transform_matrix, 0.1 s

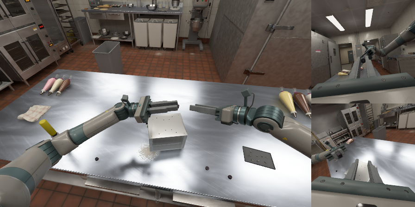R 592 -101 315, 49 78 -40, 66 -62 -41, 36. L 545 -6 358, 0 -96 29, -100 0 0, 18. Camera 137 12 753, 71 11 -69, 15 -99 0
right matrix: 0.569 0.664 0.486 0.592 0.063 -0.624 0.779 -0.101 0.820 -0.413 -0.396 0.315; gripper: 0.036
left matrix: 0.003 -1.000 0.001 0.545 0.290 0.000 -0.957 -0.006 0.957 0.003 0.290 0.358; gripper: 0.018

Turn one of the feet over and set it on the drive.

right matrix: 0.659 0.580 0.479 0.585 -0.103 -0.562 0.821 -0.092 0.745 -0.591 -0.310 0.322; gripper: 0.039
left gripper: 0.010
